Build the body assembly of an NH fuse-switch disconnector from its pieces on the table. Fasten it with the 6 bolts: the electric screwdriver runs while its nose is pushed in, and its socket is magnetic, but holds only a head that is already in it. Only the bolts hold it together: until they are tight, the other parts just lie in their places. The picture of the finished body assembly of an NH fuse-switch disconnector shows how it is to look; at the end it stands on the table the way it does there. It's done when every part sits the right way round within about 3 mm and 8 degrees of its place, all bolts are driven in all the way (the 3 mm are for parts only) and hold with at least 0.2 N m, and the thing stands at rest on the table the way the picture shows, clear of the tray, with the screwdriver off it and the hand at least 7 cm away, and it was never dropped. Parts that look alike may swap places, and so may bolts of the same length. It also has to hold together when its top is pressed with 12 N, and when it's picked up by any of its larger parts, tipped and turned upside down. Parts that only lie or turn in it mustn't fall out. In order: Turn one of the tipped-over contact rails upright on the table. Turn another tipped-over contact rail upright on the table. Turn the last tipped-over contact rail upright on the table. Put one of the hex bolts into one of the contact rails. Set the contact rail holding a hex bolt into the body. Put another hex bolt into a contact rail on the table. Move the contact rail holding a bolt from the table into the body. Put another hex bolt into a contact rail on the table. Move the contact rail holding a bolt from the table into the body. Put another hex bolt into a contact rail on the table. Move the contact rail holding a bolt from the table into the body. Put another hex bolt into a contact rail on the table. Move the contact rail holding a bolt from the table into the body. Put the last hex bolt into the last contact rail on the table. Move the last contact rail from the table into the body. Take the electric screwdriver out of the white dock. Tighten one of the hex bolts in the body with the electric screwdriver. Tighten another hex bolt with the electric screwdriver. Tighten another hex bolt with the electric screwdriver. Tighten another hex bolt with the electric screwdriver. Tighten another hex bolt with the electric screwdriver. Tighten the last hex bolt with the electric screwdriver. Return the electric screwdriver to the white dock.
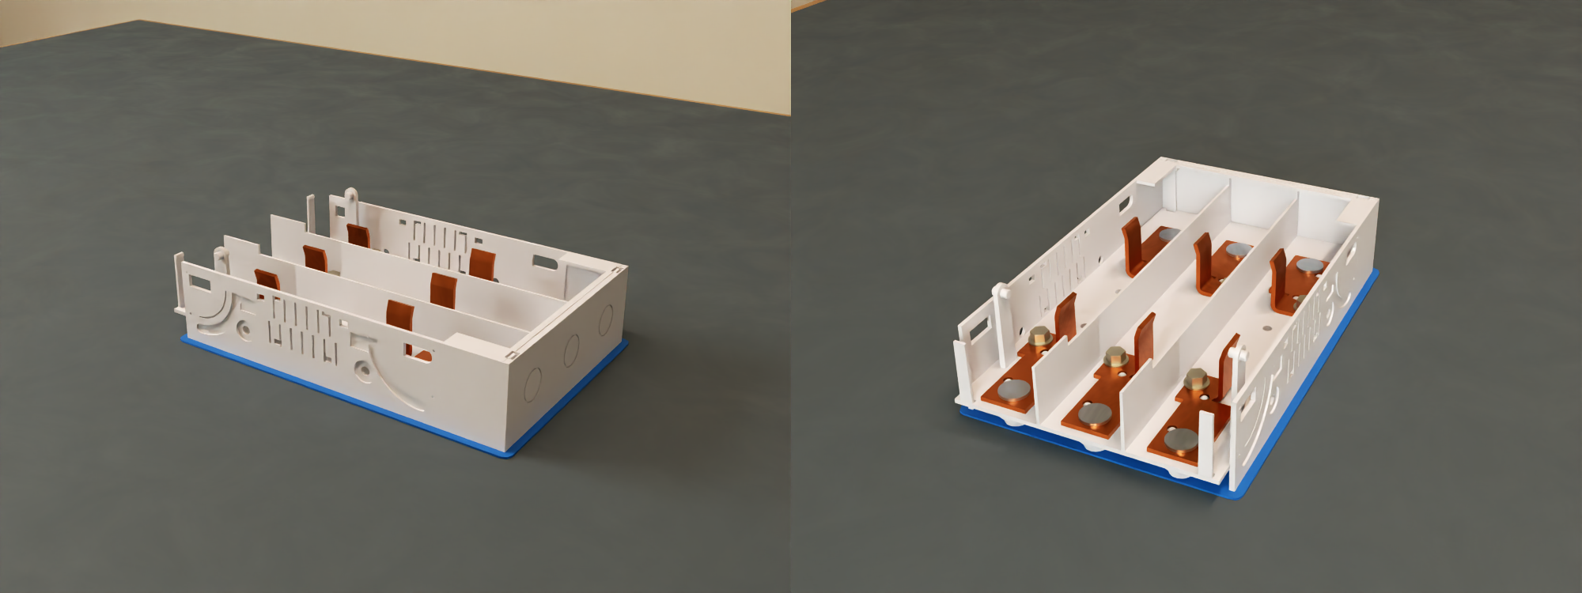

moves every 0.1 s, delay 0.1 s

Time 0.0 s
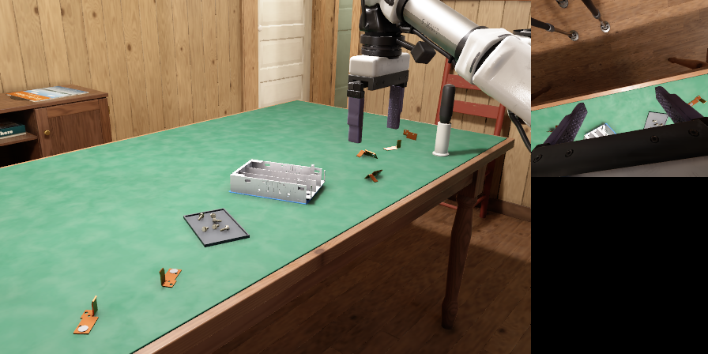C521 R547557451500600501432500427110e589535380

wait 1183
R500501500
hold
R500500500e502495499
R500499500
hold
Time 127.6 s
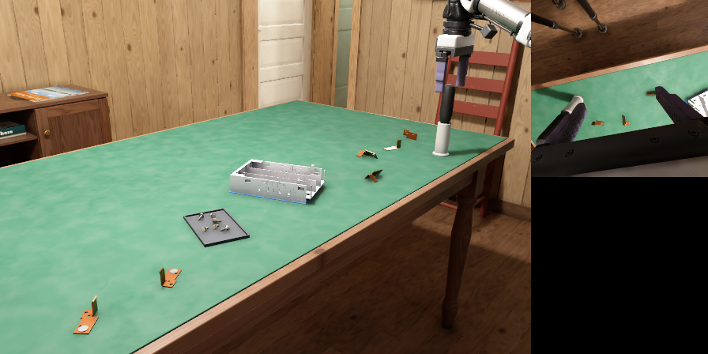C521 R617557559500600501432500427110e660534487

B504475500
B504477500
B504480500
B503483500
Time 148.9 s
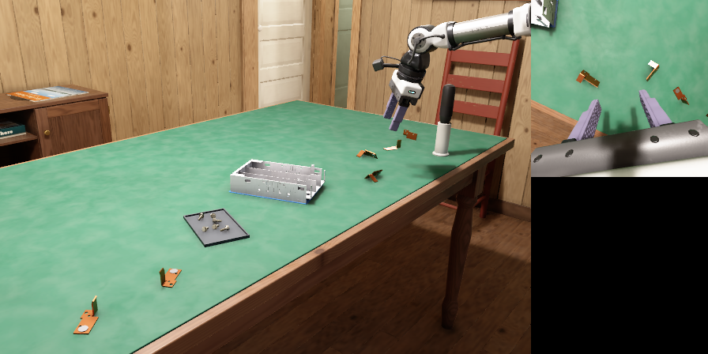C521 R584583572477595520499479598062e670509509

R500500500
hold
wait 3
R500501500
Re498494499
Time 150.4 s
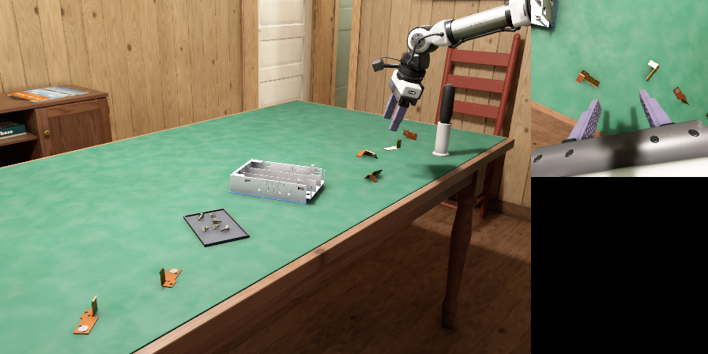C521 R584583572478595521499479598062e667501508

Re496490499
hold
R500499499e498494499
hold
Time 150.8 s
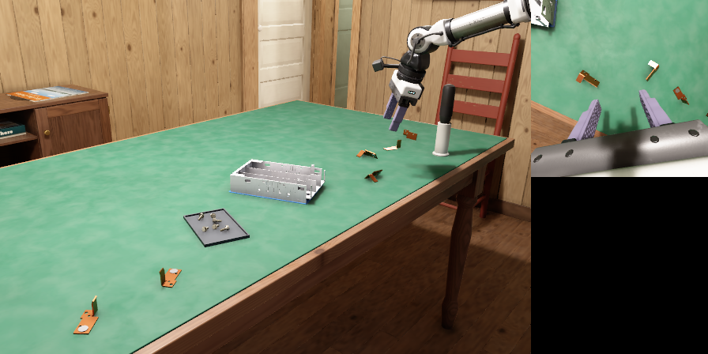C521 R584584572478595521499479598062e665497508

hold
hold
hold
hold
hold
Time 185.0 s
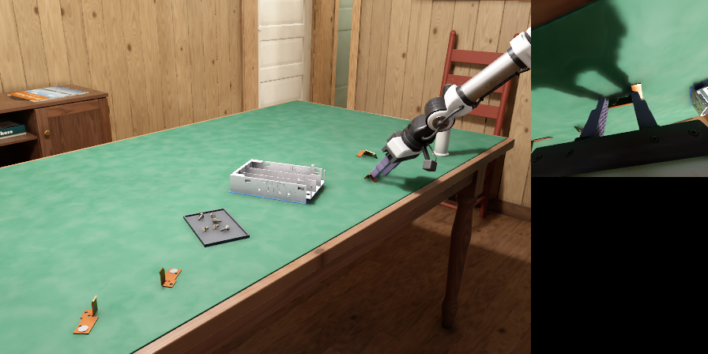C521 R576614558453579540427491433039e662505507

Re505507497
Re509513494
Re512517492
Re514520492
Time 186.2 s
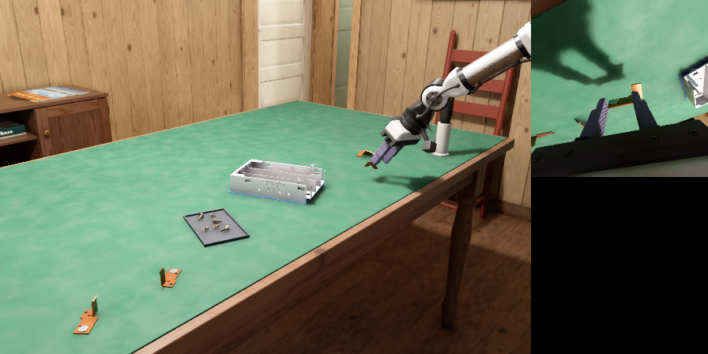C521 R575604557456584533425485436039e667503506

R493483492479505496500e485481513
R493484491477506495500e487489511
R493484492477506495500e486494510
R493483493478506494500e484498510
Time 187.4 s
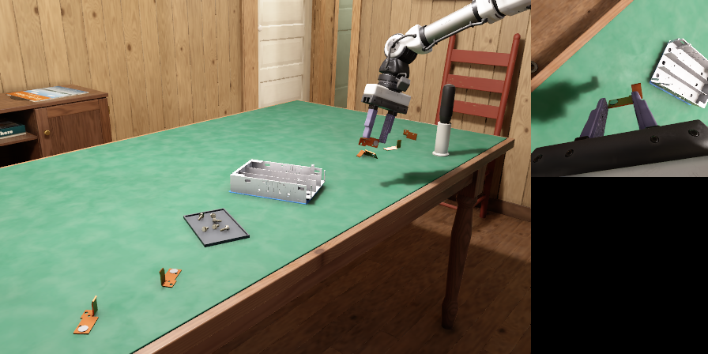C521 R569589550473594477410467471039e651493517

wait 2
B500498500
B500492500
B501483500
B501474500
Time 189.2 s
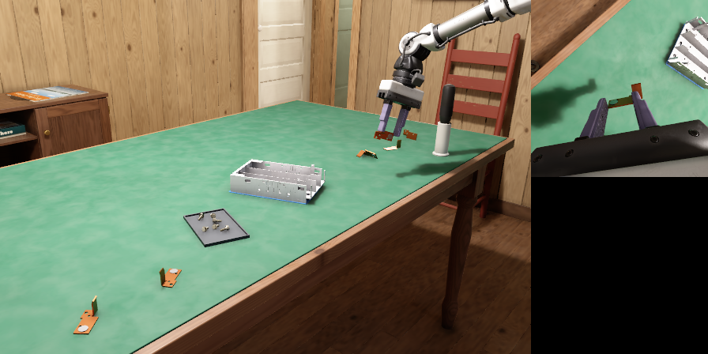C521 R582589565473594477410467471039e664493532

hold
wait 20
R500500500499500500500
R499503499497501499500e496504502
R497506497493502497500e491511504
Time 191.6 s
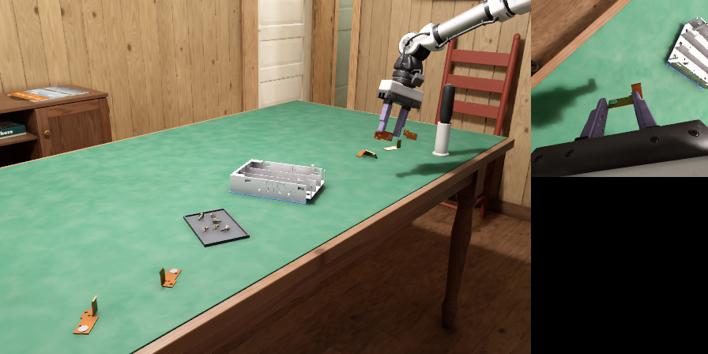C521 R582589565474593476410467472039e663493532

R495511495487504494500e481514510
R494514494482505492500
R493517492479506490500
R492518491478506488500
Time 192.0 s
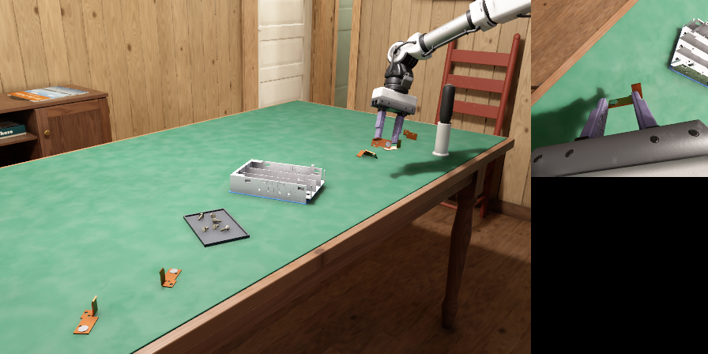C521 R580594563480589459405472484039e656497537

R491518491478506487500e467521533
R491517492478506487500e472531530
R492515493479505487500e477534527
R494513494482504488500e482533524
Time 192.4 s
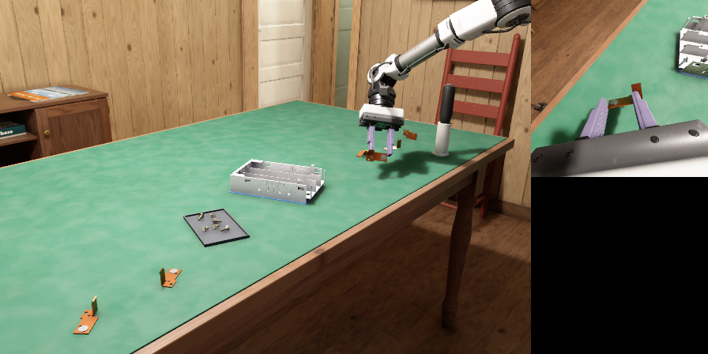C521 R576602559492574433401488499039e642506551

R495509495487503492500
R498507497492502495500
R498500498496501498500
hold
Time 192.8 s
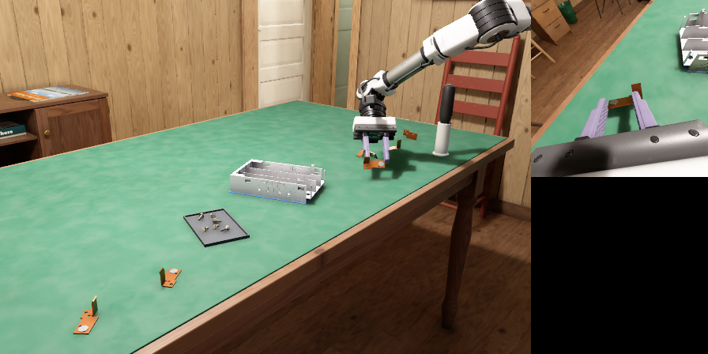C521 R574605557497562422400500504039e636516559

R500500500
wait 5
R500501500500500500508
R500504500
R501509500
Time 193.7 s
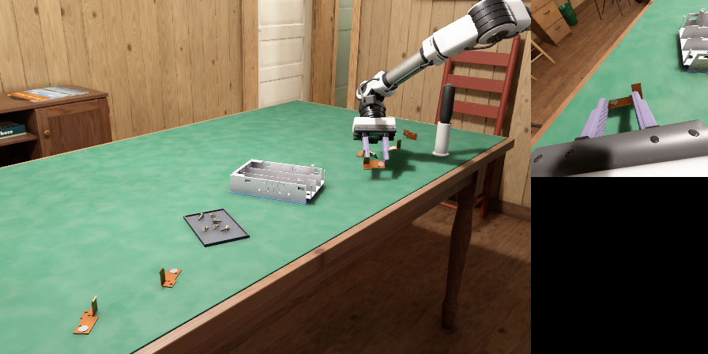C521 R574606557497562422400500504039e636517560

R501514501
R500516501
R500513502
R501510503
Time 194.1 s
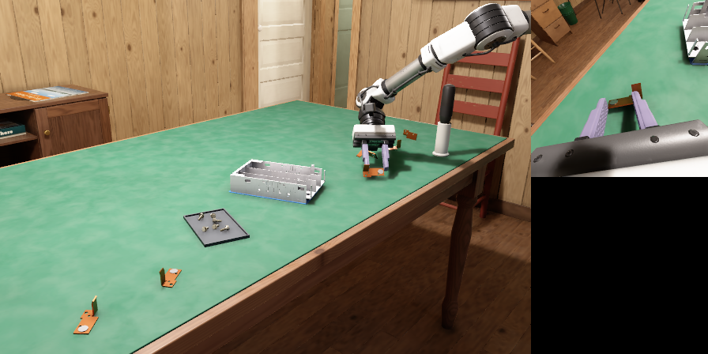C521 R574611558497562421400500504039e635520561

R500507503
R500506502
R500507502501500499508
R501507501501500499500
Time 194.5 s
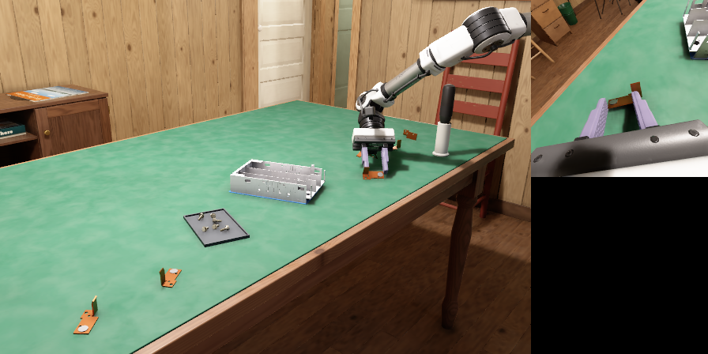C521 R574613559496561421400499504039e635522562

hold
hold
hold
R501503498
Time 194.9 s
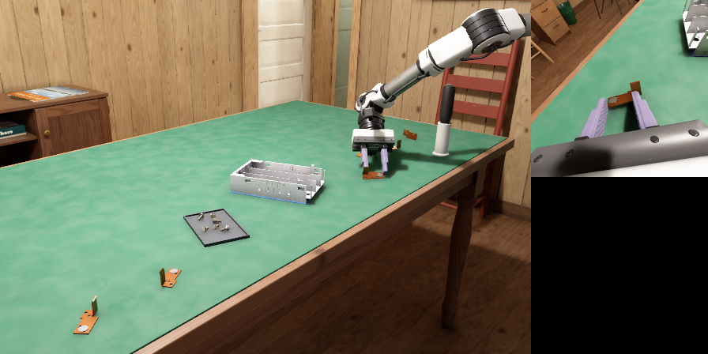C521 R574614560496561421400500505039e634523563

hold
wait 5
R501503498500499499515
R501503498500499499510
hold
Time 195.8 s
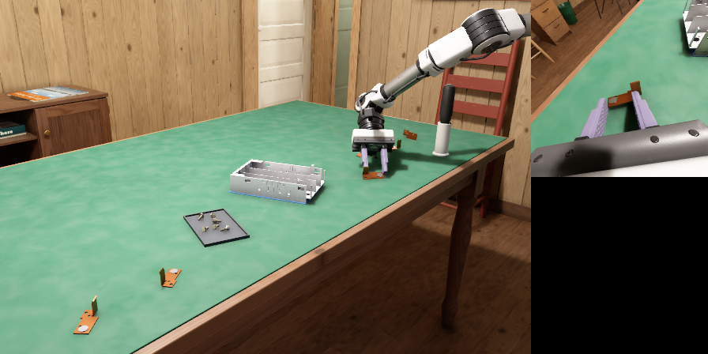C521 R574614560497561421400500504039e634523563

R501503498501500500500
hold
hold
R500499500
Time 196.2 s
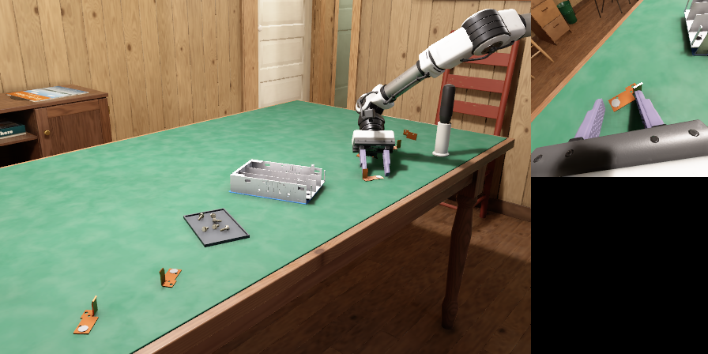C521 R574615559496562421400500504049e635523563

R500498502
R500495505
R500490508
R501485509
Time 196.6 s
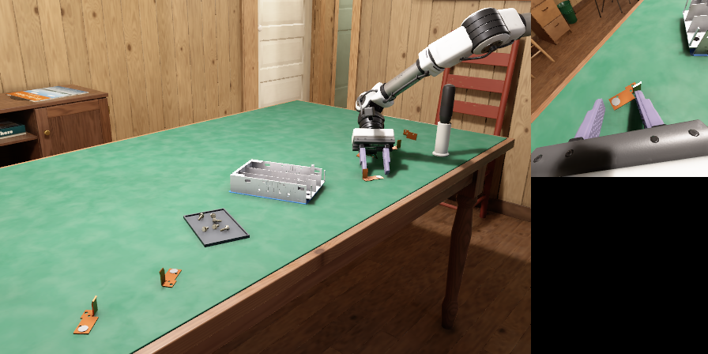C521 R574613561497562422400500504049e634522563

R501480507
R500479505
R500484503
R500490502
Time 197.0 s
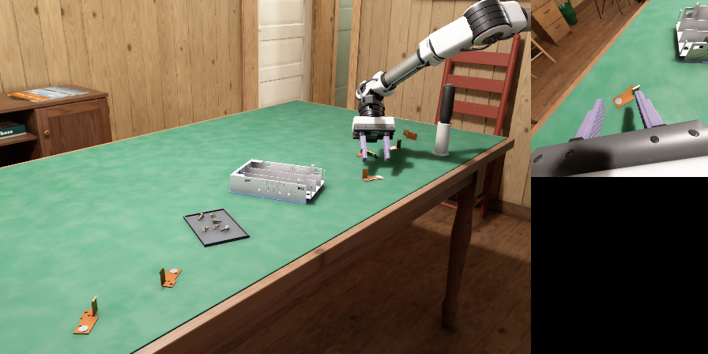C521 R575605563496562422400500504049e634518563

R500496501
hold
hold
hold
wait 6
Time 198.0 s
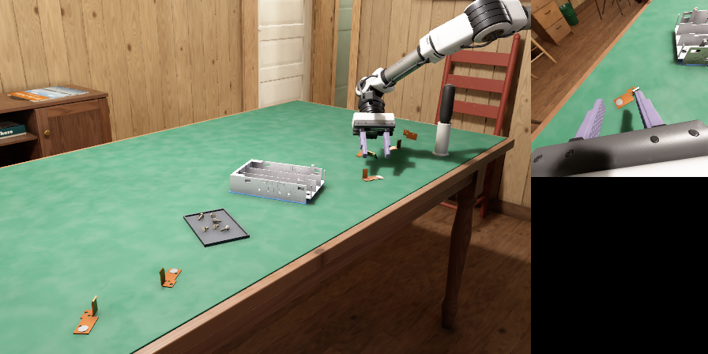C521 R575604564497562422400500504049e634516562

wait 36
R500500501500500499504
R500500502502500498500
R501501505505501497503
R502502509509503494500
R504503513512504491500
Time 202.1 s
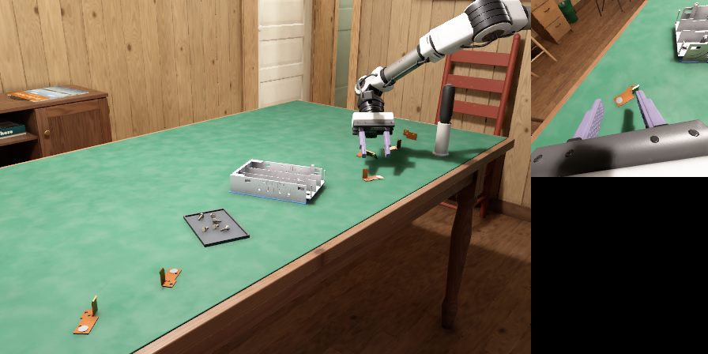C521 R575604565498565424400502505053e635516562

R504503516515505488500
R504503519518506487505
R505503520519506488500
R505503520519506488507
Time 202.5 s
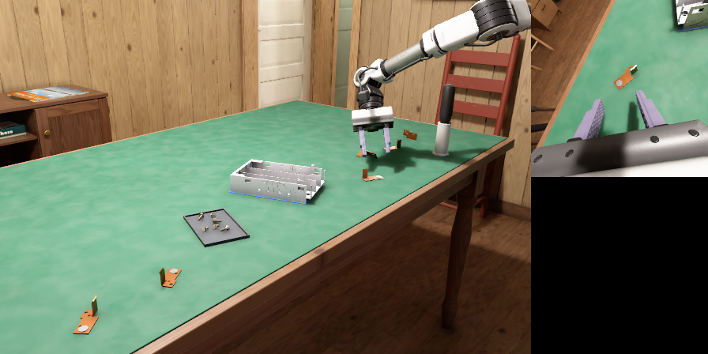C521 R576605572505579439402517515052e637515558

R505503520519507489500
R506502520520507490500
R505501518518507491500
R504501516515506492500
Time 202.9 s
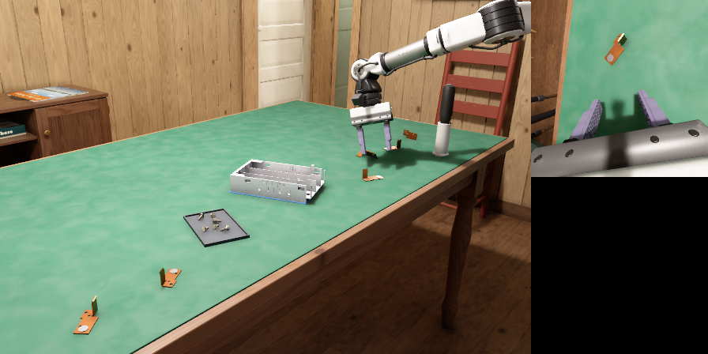C521 R579606581515593466409526533059e640518553

R503501512511504495500
R502501507508503497505
R501500504
R500500501
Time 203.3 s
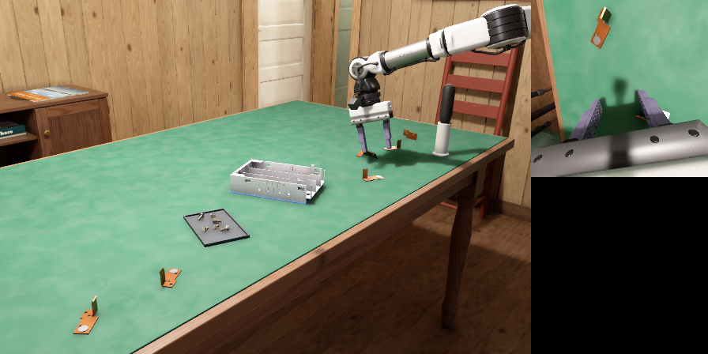C521 R580606586520596479413527542059e641520552

R500500500500500500497
hold
hold
R500500500500500500496
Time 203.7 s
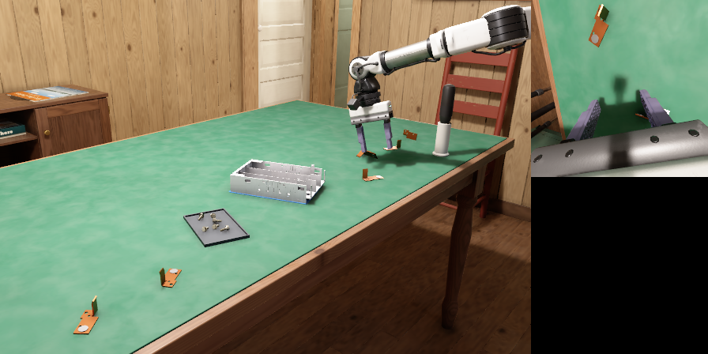C521 R580606586520596480414527542064e641520552

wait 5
R500500500500500500504
hold
B500503500
B500510500
R500501499500500500497 B500519500
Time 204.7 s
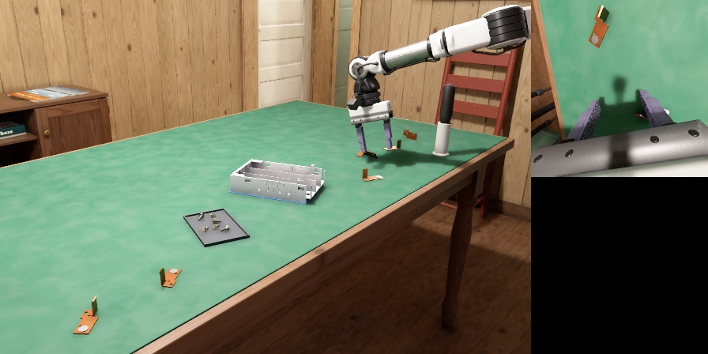C521 R580606586520596480414527542064e640520551

R499501499 B500527500
B500531500
R500500500500500500508 B500531500
B499526500
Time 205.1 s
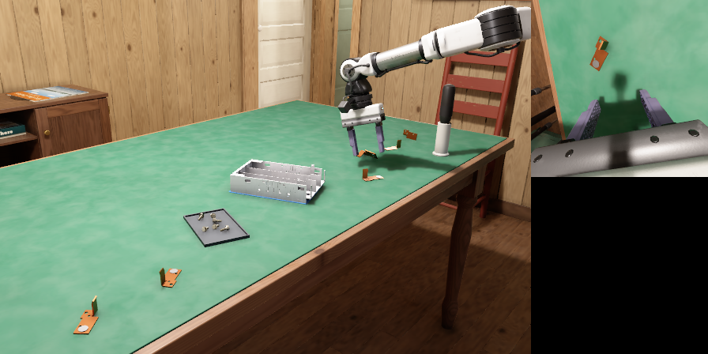C521 R572606577520596480414527542062e633520544

B499518500
B500508500
hold
hold
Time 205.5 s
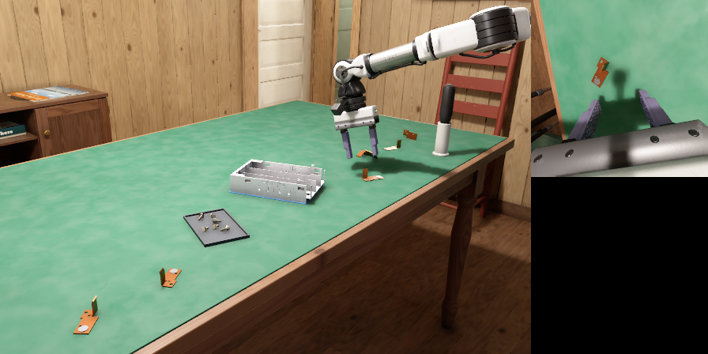C521 R567606572520596480414527542062e628520537

hold
hold
hold
hold
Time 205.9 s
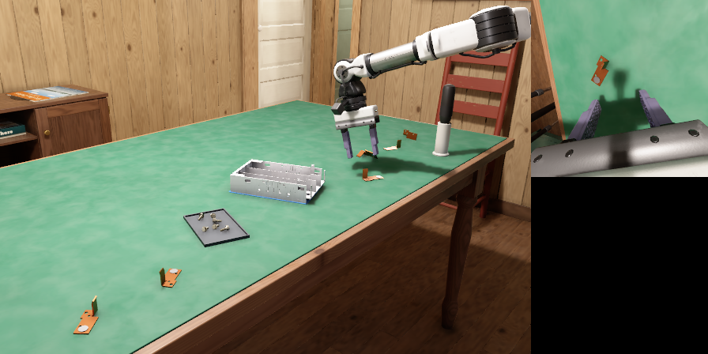C521 R568606572520596480414527542062e628520538

hold
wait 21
R501500502502501499500
R501500506505502498500
R502501510509504497500
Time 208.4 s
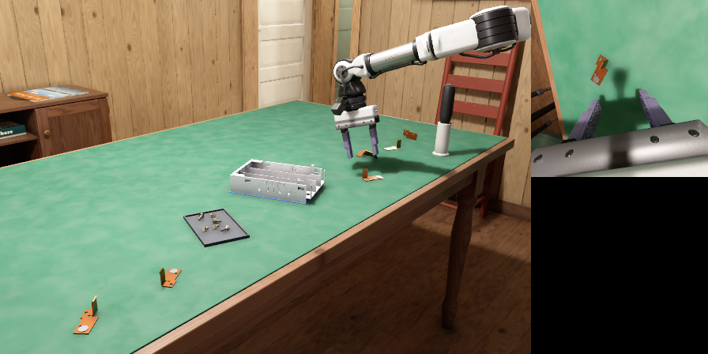C521 R568606573521596483415527545062e628521537

R503501514514505495500
R504501517518507494500
R505501520520508494500
R505501521521508494500
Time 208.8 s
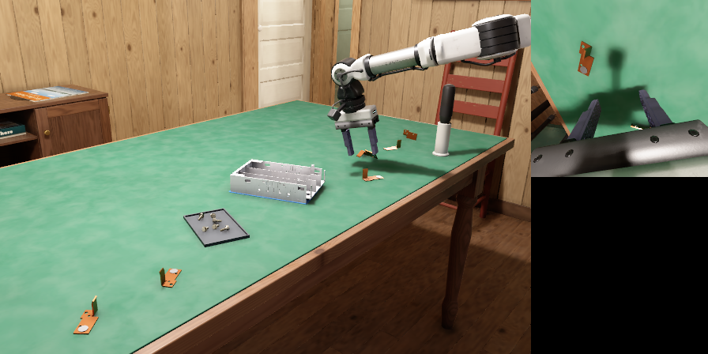C521 R569607579527596501421522557062e629524536

R505500521521508494500
R505499520522507495500
R505499520522507496500
R504499519520506497500
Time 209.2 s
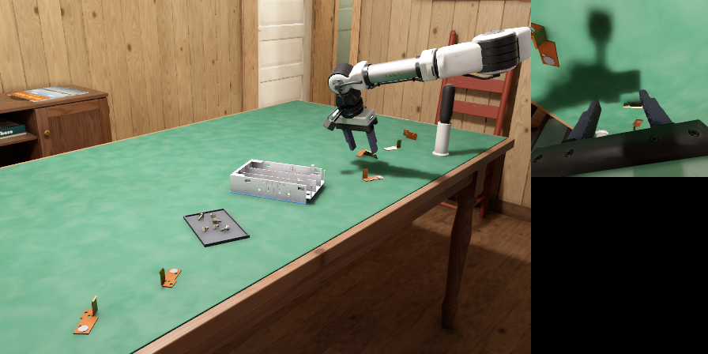C521 R571606588536589527429507570062e631532536

R504499517517505498500
R503499512513504499500
R502500507509503499500
R501500504
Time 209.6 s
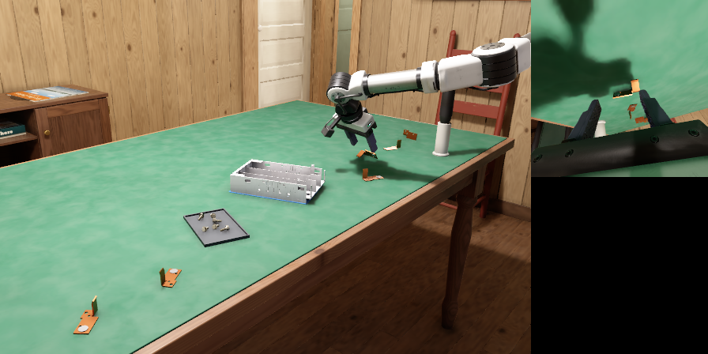C521 R573606595541579545435491575062e632540537

hold
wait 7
R500500500500500500497
R501502501500500500496
R503504503500500500508
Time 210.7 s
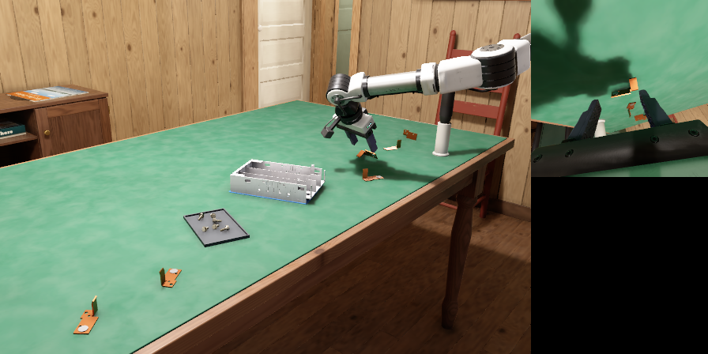C521 R573606595542579545435491576062e632541538

R506508506
R509511509500500500497
R509512510
R508511508
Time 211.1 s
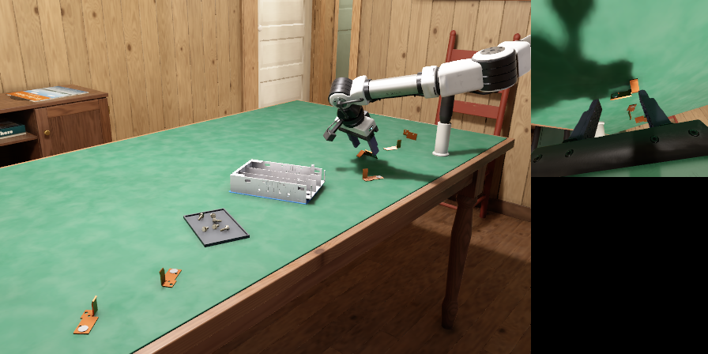C521 R576609597542579545435491576060e633542537

R506509506
R505508505500500500497
R503506504
R501504502500500500497
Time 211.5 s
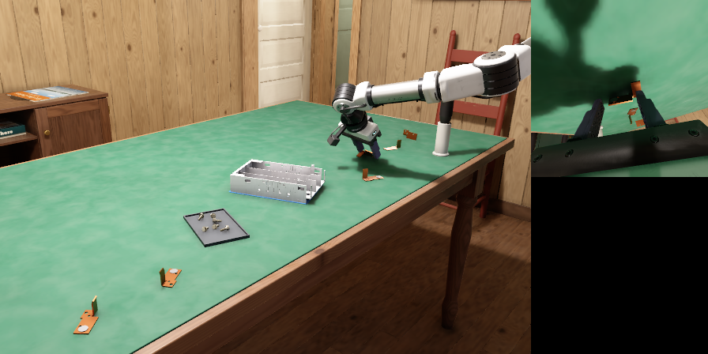C521 R578613600542579545435491576052e634545537

R500502501
hold
hold
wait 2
R501501500500500500496
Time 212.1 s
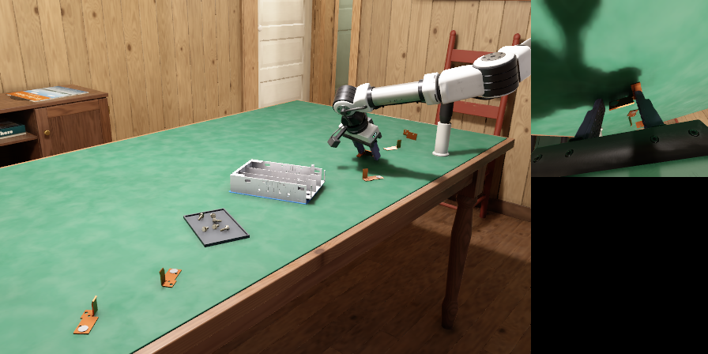C521 R579614601541579545435491575049e634545537

hold
hold
hold
R501501500500500499496
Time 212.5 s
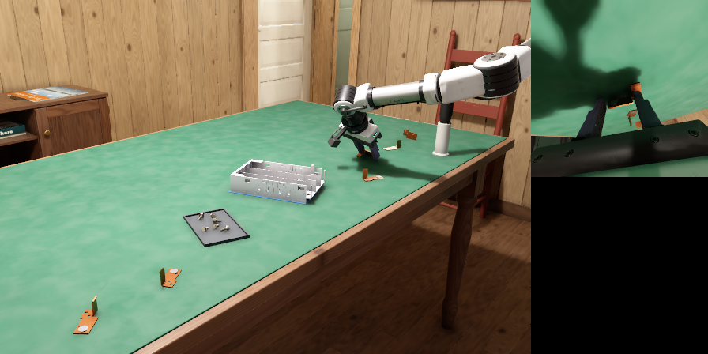C521 R579614601541579546435490575045e634545537

hold
R501502500500500500496
hold
R501501500499501500496
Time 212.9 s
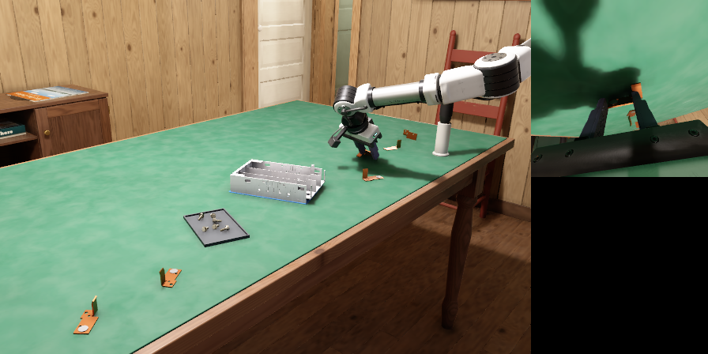C521 R579614601541579546435490575039e634545537

hold
R501501500500500500496
hold
hold
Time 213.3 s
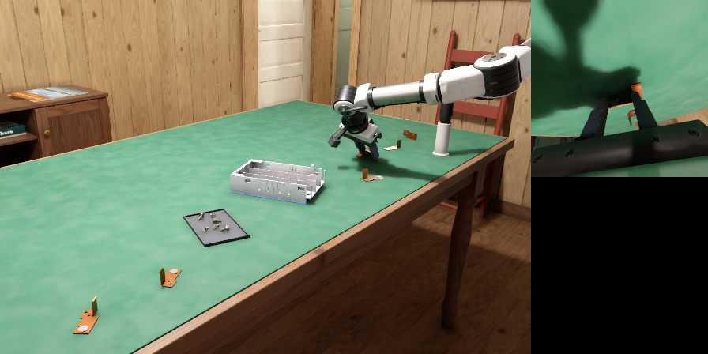C521 R579614601541579546435490575039e634545537

hold
R500501500499501499505
hold
R500501500500500500500
hold
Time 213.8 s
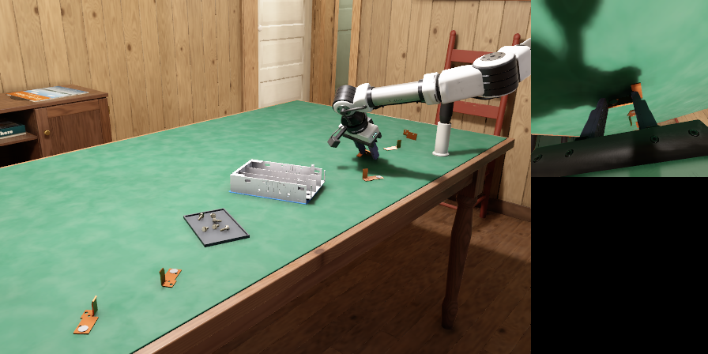C521 R579614601542579545435491576039e634545537

hold
hold
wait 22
Re496488500
Re492479500
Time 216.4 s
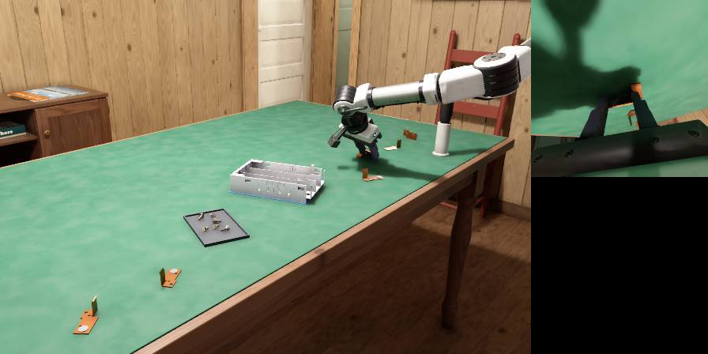C521 R579614601541579546435490575039e634545537

Re491476501
R500500500e492479501
R500497500
R500491500
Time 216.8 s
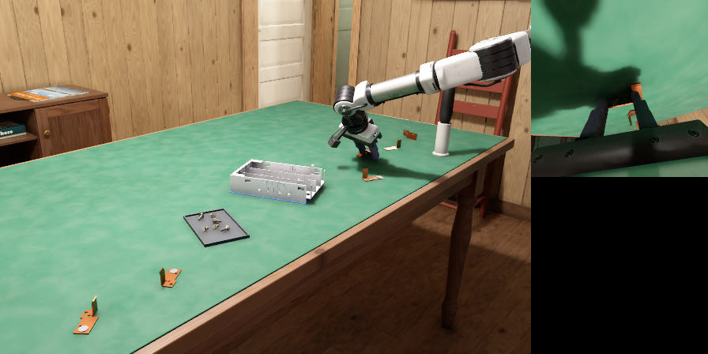C521 R579614601542579546435491575039e631535537

R500484500501501502500
R500482500502503506500
R499485500505507511500
R499489501508510516500
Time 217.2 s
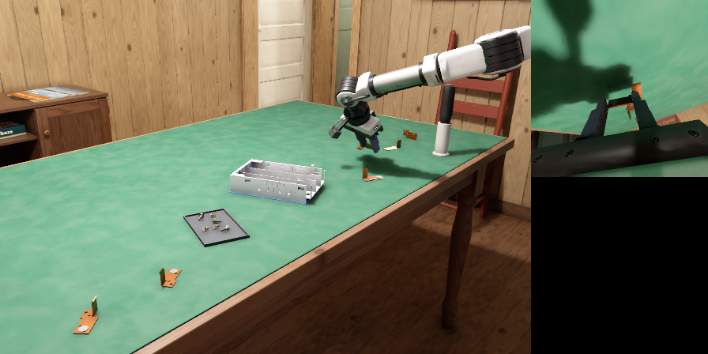C521 R579608601538580546438485577039e632532534

R499496501509512521500
R499500501509514524500
R499501501508515525500
R499501502507515526500
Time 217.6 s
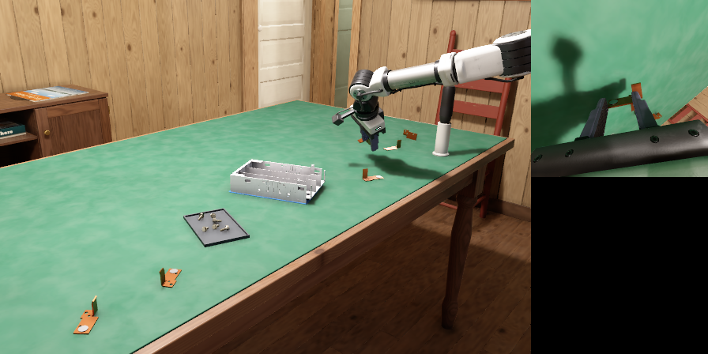C521 R578606601521584551464459583039e639532526

R499500502506516526500
R499499501506516527500
R499499501504515527500
R499500501503515527500
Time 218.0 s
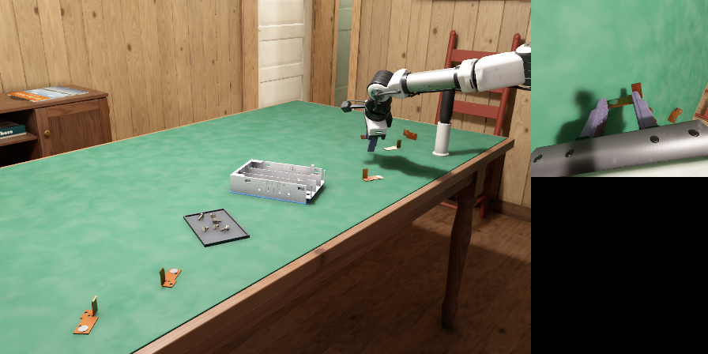C521 R578606602500583556504445583039e648536519

R499500501502515527500
R499500500501514527500
R499499500499514527500
R500499501498514528500
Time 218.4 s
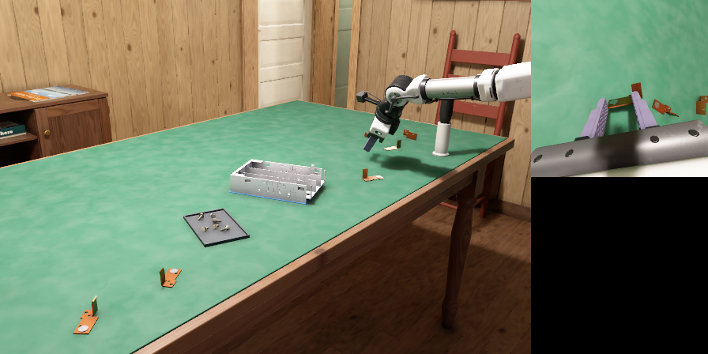C521 R577606602479578559543453577039e658541513

R500499501497513528500
R500499501496512527500
R500499501496511525500
R499499501496509522500
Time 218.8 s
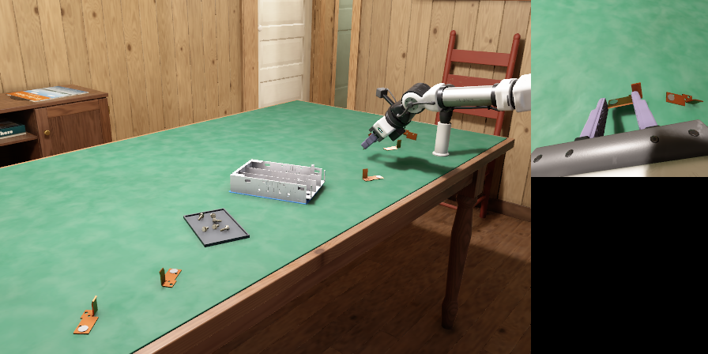C521 R577606603460569561571481567039e667546510

R500499500497506516500
R500499500498504510500e504497498
R500500500499502505500
hold
